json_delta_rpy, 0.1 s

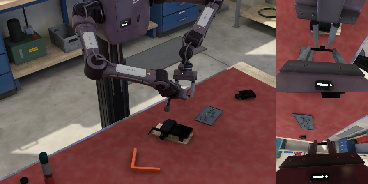R 435 80 150, -26 69 -68, -89 -45 -12, 31. L 424 102 152, 28 -32 -90, -88 -45 -11, 73. Base. Camera 1617 -1002 1263, -68 47 -56, 59 80 -5

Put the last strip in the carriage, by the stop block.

{"right": {"grip": 0.00}, "left": {"grip": 0.58}}
